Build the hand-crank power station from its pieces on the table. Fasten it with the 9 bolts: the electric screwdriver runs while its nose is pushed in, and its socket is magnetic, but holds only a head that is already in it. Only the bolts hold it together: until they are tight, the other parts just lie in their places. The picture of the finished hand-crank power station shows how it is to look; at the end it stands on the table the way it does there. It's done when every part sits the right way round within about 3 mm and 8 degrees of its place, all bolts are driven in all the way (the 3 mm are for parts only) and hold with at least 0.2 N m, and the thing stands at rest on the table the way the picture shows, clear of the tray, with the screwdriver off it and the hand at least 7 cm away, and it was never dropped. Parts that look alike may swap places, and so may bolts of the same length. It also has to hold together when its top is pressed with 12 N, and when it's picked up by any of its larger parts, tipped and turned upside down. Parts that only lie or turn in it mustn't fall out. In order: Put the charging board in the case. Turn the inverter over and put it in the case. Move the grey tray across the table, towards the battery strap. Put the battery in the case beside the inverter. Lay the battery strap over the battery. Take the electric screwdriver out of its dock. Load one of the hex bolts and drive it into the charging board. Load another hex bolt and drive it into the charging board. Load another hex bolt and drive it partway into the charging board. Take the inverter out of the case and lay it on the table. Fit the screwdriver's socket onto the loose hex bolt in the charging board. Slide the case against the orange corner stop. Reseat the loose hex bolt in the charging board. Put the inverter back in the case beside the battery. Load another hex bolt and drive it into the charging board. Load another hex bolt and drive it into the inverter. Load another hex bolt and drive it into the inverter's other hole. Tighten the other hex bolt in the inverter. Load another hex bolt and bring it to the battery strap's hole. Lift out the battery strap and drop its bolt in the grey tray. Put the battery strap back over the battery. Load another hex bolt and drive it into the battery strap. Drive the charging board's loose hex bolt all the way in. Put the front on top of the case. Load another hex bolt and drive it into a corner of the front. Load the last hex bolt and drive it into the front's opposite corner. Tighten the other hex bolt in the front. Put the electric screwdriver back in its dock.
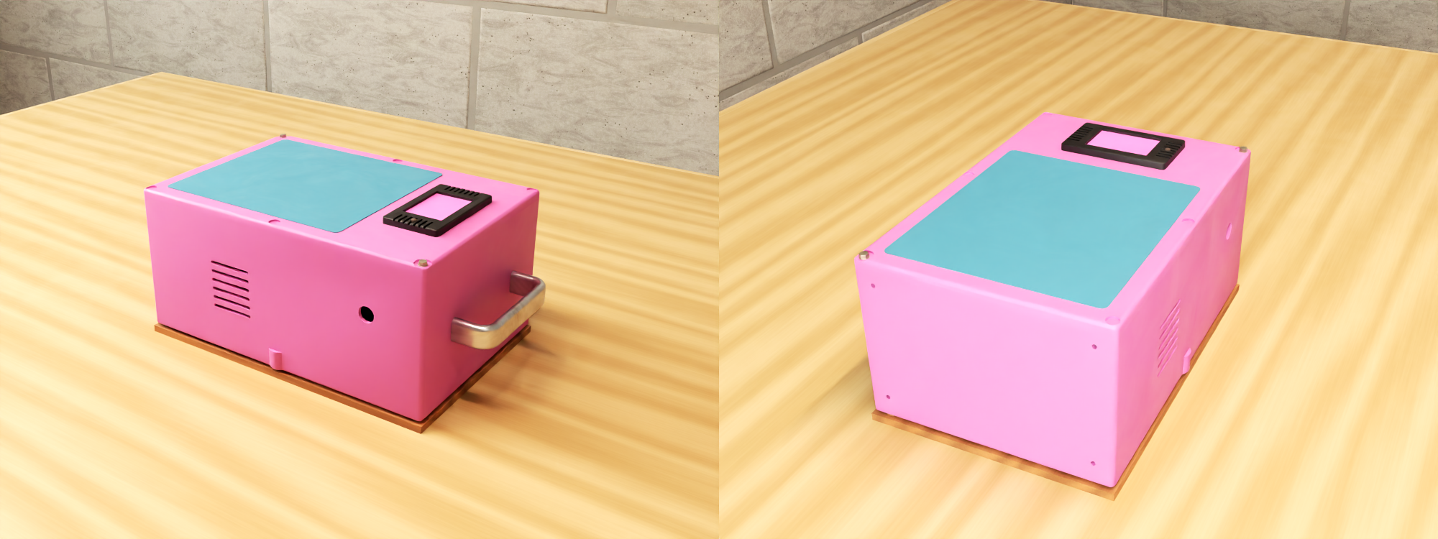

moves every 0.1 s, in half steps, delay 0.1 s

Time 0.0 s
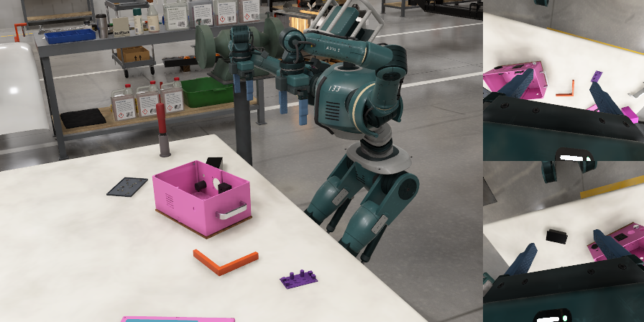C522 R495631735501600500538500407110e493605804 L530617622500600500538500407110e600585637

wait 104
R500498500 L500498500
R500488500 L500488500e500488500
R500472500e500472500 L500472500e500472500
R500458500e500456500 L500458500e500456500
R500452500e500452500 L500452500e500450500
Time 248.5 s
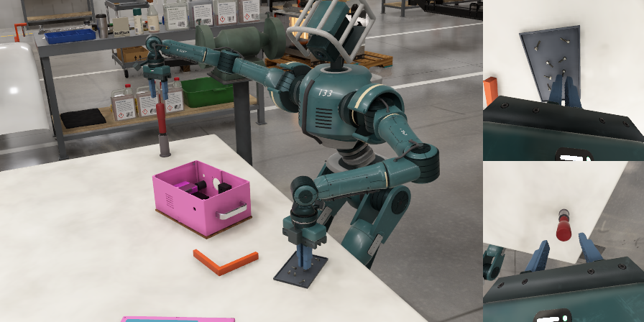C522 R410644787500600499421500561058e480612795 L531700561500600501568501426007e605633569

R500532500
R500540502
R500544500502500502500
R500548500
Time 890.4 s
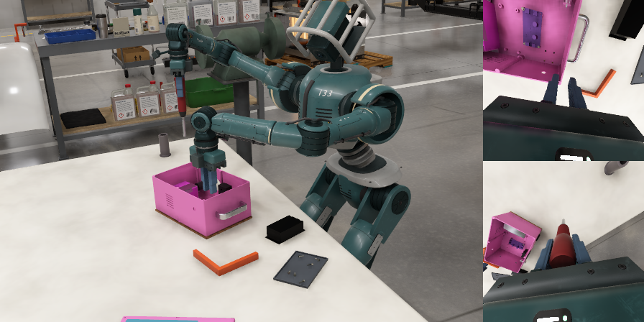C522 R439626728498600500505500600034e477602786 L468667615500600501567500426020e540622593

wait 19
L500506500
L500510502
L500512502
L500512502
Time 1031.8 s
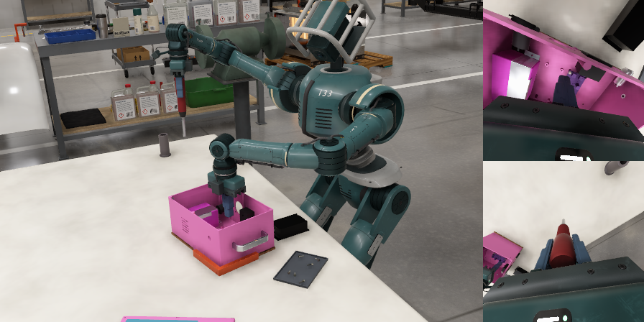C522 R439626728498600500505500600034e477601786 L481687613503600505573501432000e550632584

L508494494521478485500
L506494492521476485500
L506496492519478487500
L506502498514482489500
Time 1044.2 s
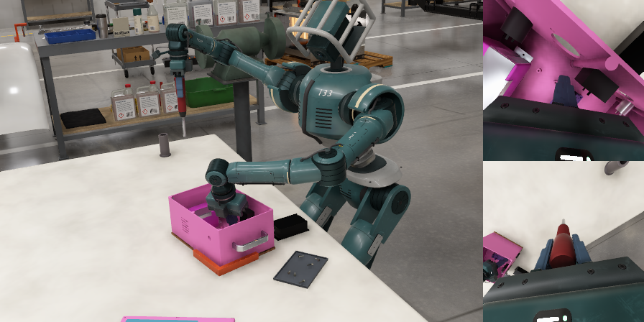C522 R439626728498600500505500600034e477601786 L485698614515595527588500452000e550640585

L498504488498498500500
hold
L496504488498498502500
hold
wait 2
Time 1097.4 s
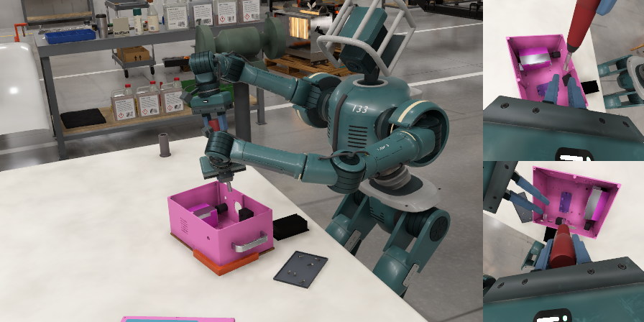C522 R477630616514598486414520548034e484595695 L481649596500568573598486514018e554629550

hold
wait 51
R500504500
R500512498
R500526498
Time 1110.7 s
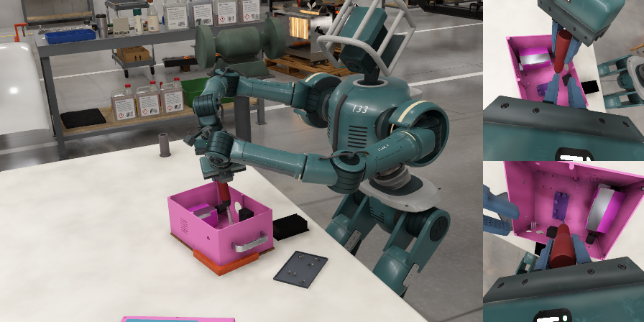C522 R478660614514598486414519548034e480608697 L481649596499568573598486514018e554629550

R502502500
R500502500
R500502500
R502504500500500502500
R500498500500500500500
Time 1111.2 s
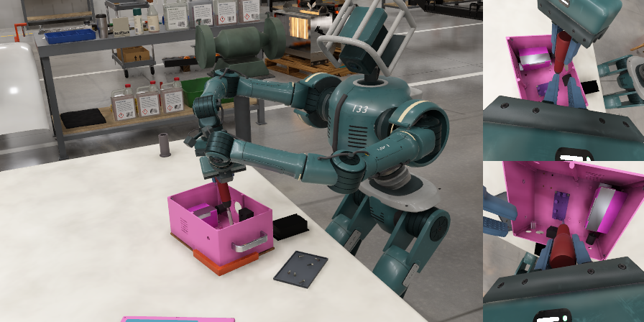C522 R478661614515598486414520548034e480609697 L481649596499568573598486514018e554629550

R498498500500500500500
hold
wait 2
R500498500
hold
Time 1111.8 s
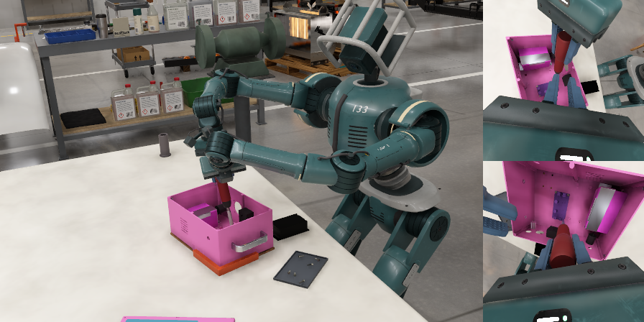C522 R478661614515598486414520548034e480609697 L481649596499568573598486514018e554629550

hold
R500500500500500502500
R502502500
R502506500
R500508498
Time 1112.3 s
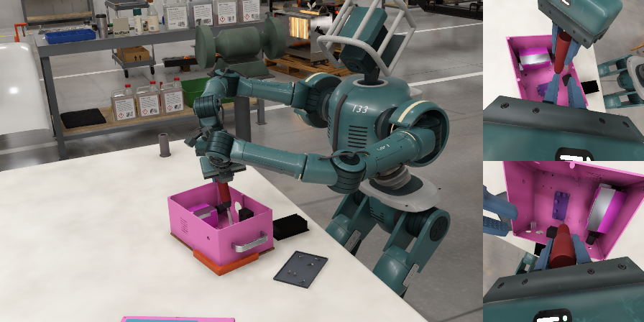C522 R478661614514598486414519548034e480609697 L481649596499568573598486514018e554629550

hold
hold
R500508500
hold
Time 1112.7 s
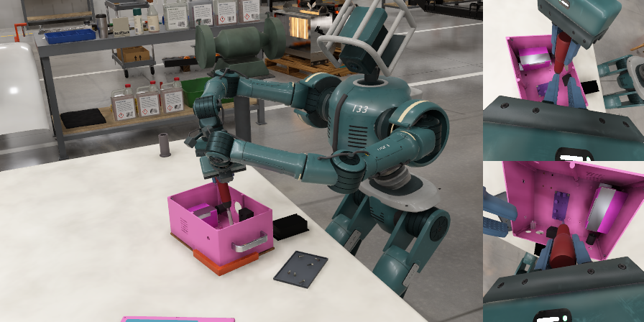C522 R478661614514598486414519548033e480609696 L481649596499568573598486514018e554629550

R500506500
hold
R500508498
hold
hold
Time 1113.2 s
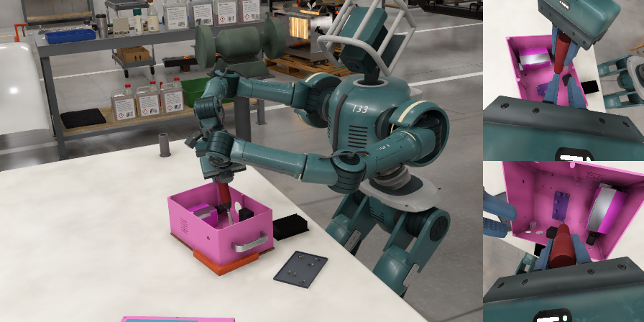C522 R478661614514598486414519548034e480609697 L481649596499568573598486514018e554629550

hold
R500508500
hold
hold
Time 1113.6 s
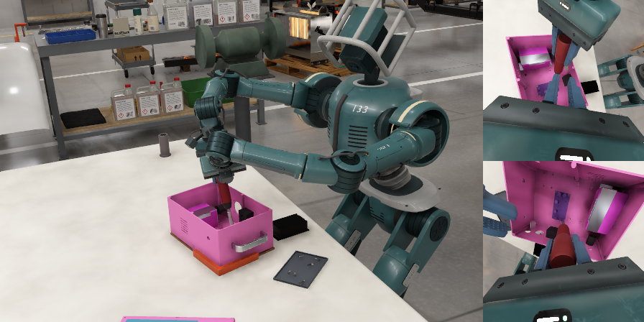C522 R478662614514598486413519546034e480609696 L481649596499568573598486514018e554629550

hold
hold
hold
hold
Re490552498
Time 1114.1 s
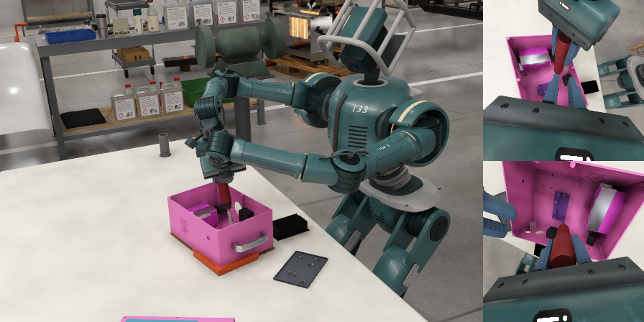C522 R478662614514598486414519547034e480609697 L481649596499568573598486514018e554629550

hold
hold
hold
hold
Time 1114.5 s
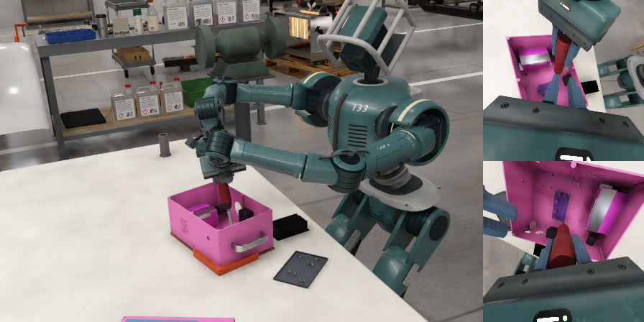C522 R478662614514598486413519546034e479615696 L481649596499568573598486514018e554628550

hold
hold
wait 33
R500506500
R500500500
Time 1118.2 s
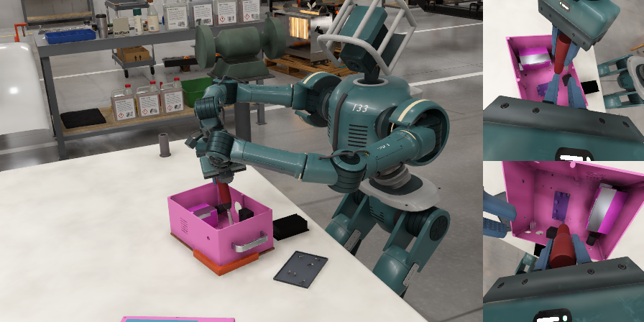C522 R478662614514598486414519547034e479615696 L481649596499568573598486514018e554628550

R502498500
R502500500
hold
hold
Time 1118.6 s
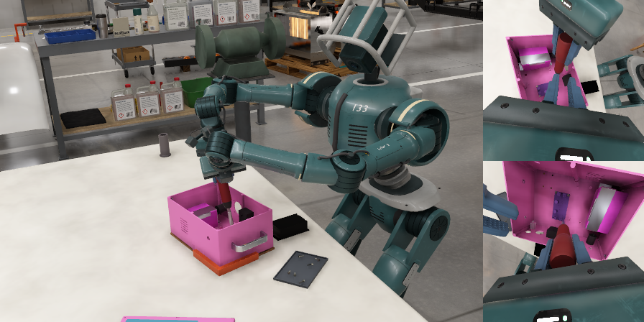C522 R478661614513598486414518548034e479615696 L481649596499568573598486514018e554628550

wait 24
L500504502
L500512504
L502526506
L504540508
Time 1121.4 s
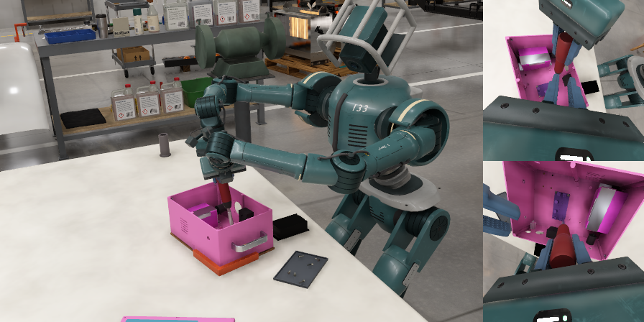C522 R478661614513598486414519548034e479615696 L481650597500568573598486514018e554629550

L506550512
L505554514
L503554516
L501554514500498502500
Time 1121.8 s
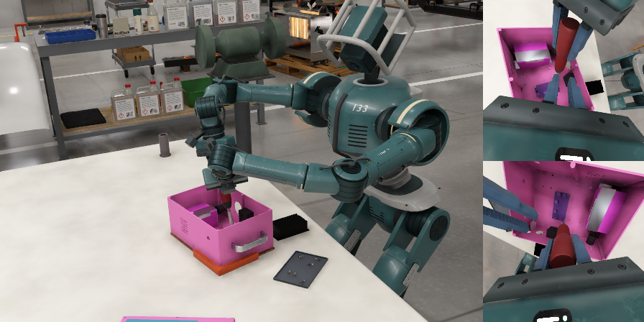C522 R478661614513598486414519548034e479615696 L482660599500568573598486514018e556635549

L499552516
L499548516
L499542518
L501540518
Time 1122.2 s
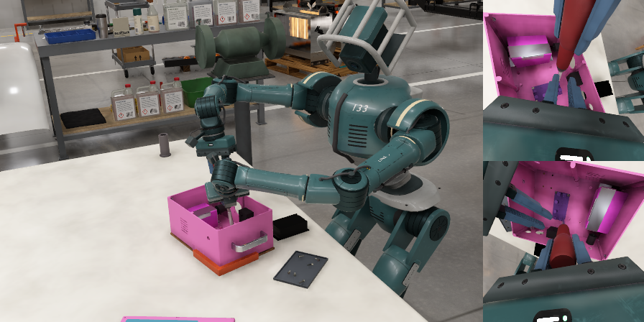C522 R478661614513598486414519548034e479615696 L482671602498568573598487514018e557640550

L499536518
L499532516
L499528514
L500526512
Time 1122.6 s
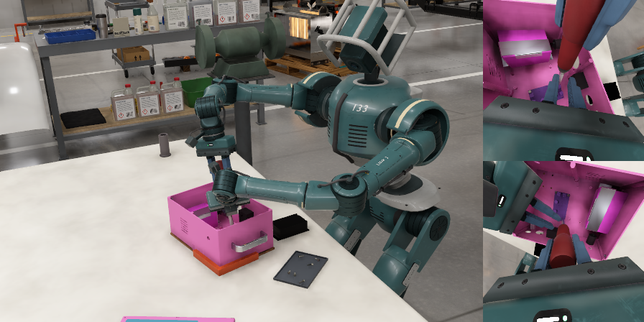C522 R478661614513598486414519548034e479615696 L482679606498568573598487514018e557644551

L500520508
L498512506
hold
hold
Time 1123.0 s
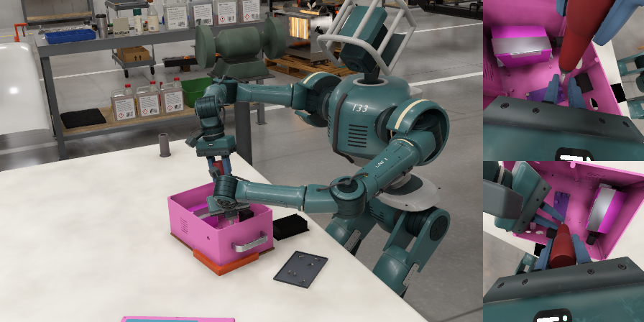C522 R478661614513598486414519548034e479615696 L482683608498568573598487514018e556647552

hold
hold
hold
hold
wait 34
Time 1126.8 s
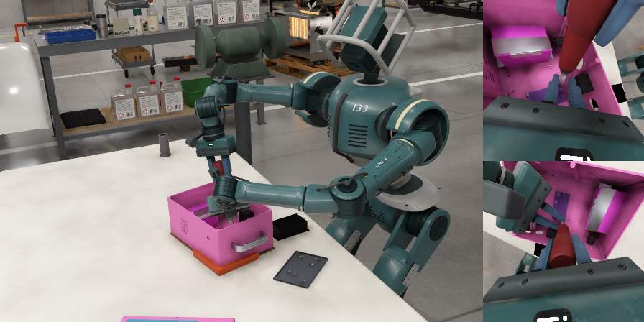C522 R478661614513598486414519548034e479615696 L482683608498568573598487514018e556647553

hold
hold
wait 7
L500502500
L500504502
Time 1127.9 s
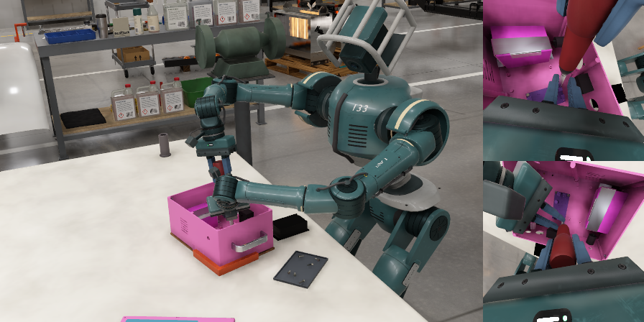C522 R478661614513598486414519548034e479615696 L482683608498568573598487514018e556647553

L500508506
L500510506
L502510506
L502508508
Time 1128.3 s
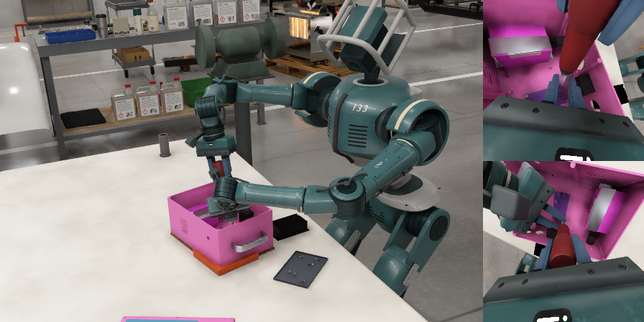C522 R478661614513598486414519548034e479615696 L482684609498568573598487514018e556647553

L500508508
L500508510
L498508508
L498508508
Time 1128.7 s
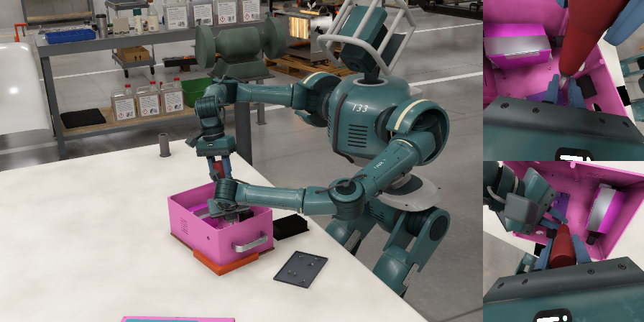C522 R478661614513598486414519548034e479615696 L482686611498568573598487514018e556648554

L500506506
L500504504
hold
L500502500
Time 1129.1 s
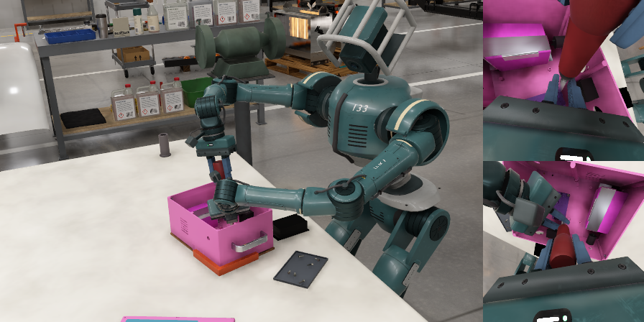C522 R478661614513598486414519548034e479615696 L482687612498568573598487514018e556649554

hold
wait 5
L500500500500500500482
hold
hold
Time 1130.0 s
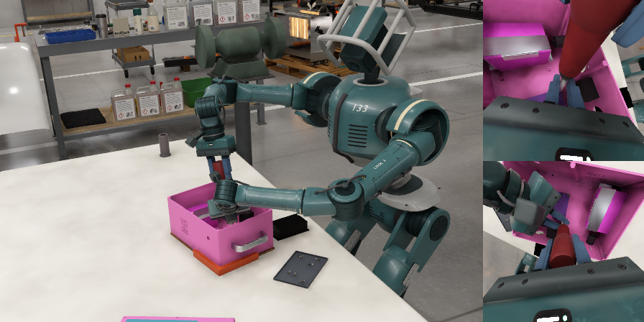C522 R478661614513598486414519548034e479615696 L482687612498568573598487515012e556649554

hold
hold
hold
hold
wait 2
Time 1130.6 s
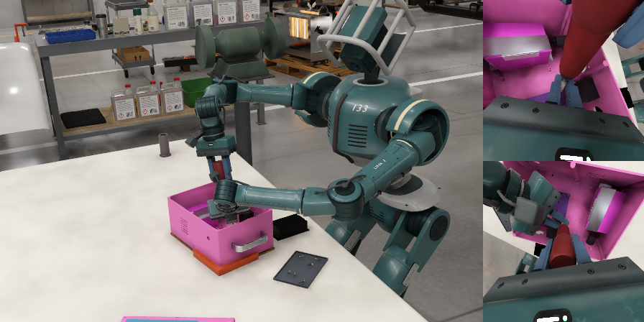C522 R478661614513598486414518548034e479615696 L482687612498568573598487515011e556649555

hold
hold
hold
hold
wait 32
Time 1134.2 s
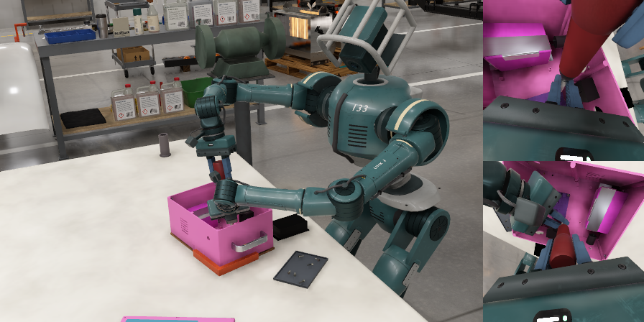C522 R478661614513598486414518548034e479615696 L482687612498569573598487515011e556649554

hold
hold
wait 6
L500500500500498500500
L500500500500494500500
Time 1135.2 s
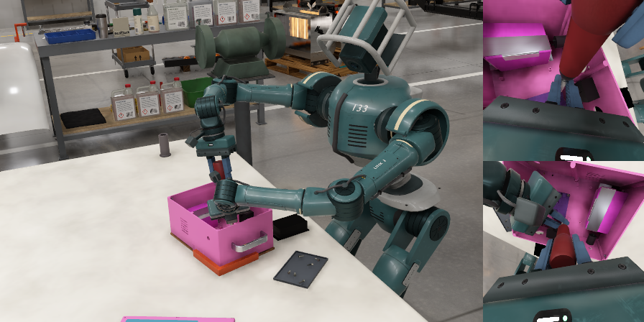C522 R478661614513598486414518548034e479615696 L482687612498569573598487515011e556649554

L500500498498492500500
L500500498498492500500
L500500498500494500500
L500500498500496500500
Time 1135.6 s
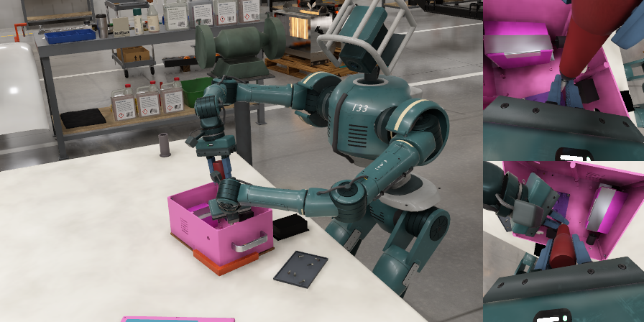C522 R478661614513598486414519548034e479615696 L482688612494569572597488520010e557649553

hold
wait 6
L500500498500500498500
L500500500500500496500
L500500500500498494500
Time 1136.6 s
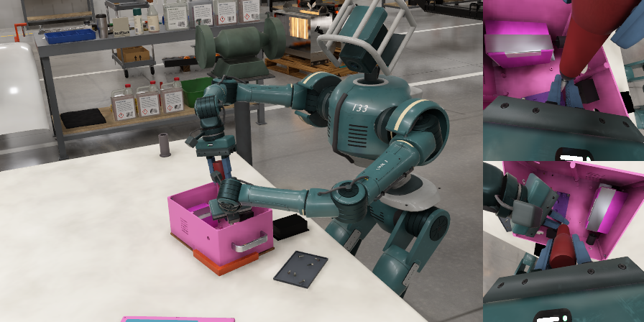C522 R478661614514598486414519548034e479615696 L482688612493569572597488521010e557649552

hold
hold
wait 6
L502500500502500494500
L502498500502498492500
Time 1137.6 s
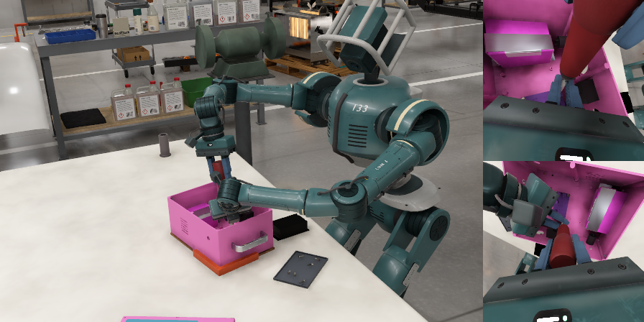C522 R478661614514598486414519548034e479615696 L482688612494569572597487521011e557649553

hold
hold
L502498500500500496500
hold
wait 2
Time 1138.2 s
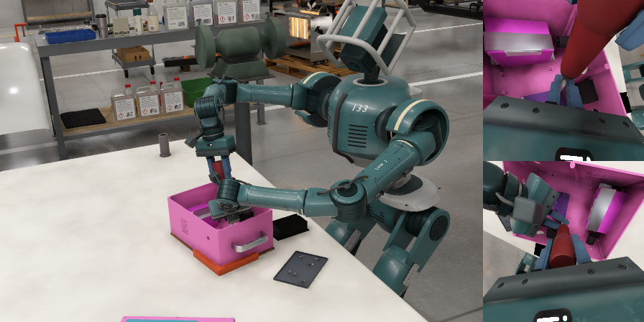C522 R478661614514598486414519548034e479615696 L482688612495569572596485521011e557649553

hold
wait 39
L502500500500498498500
L502500500498492502500
L502500500498488506500
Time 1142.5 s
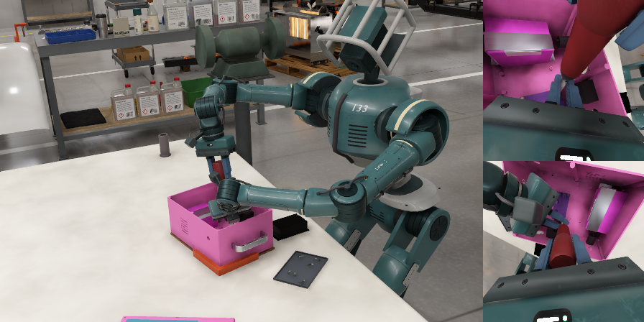C522 R478661614514598486414519548034e479615696 L482688612494569572596485522011e557649553

hold
hold
L502500500500500498500
hold
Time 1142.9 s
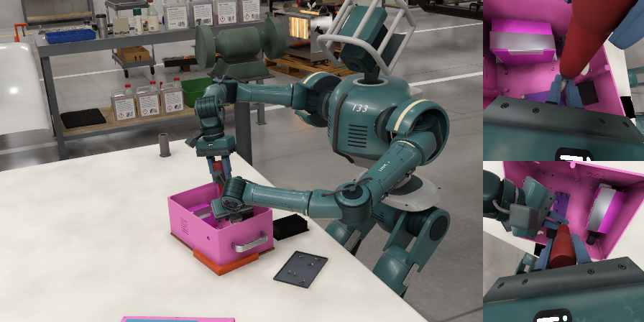C522 R478661614514598486414519548034e479615696 L482687612488570571596489527010e559650550

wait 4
L502500500500498498500
L500500500498492500500
L500500500498486500500
hold
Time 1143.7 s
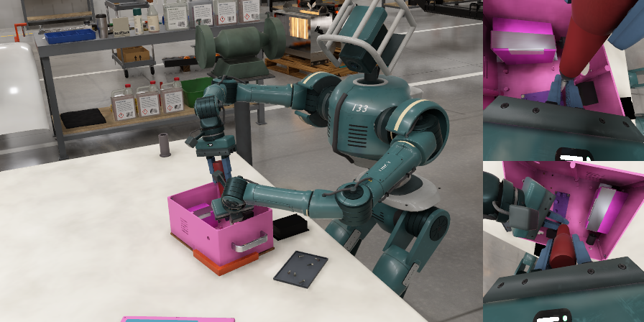C522 R478661614514598486414519548034e479615696 L482687612486570570595489530010e560650549

hold
hold
hold
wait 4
L500500500500500498514
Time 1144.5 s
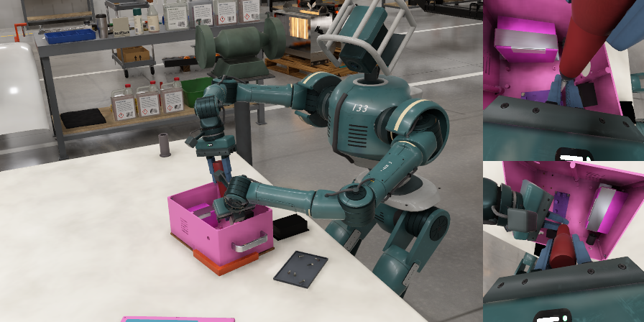C522 R478661614514598486414519548034e479615696 L481687612483570569594490534010e561650548

L500500500500500500507
hold
hold
hold
hold
